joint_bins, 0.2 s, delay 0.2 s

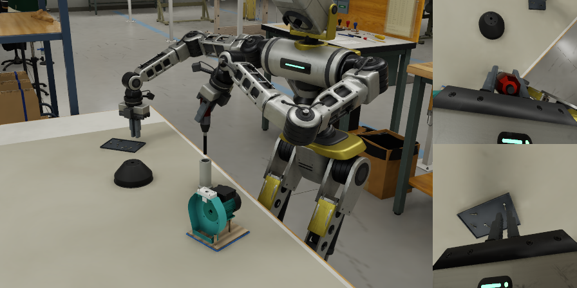R joints 54 89 -77 82 93 -67 -27, 332 -571 51, -1 0 -100, -35 94 0, 10. L joints 73 1 -67 103 67 -88 19, 359 -149 239, 13 -47 -88, -96 -27 0, 30. Torso joints 391. Base. Camera 1278 920 724, -62 -68 -38, -74 67 1

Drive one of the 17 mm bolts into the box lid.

132 132 133 132 128 119 129 23 134 126 134 126 134 123 129 46 115 128 128 128
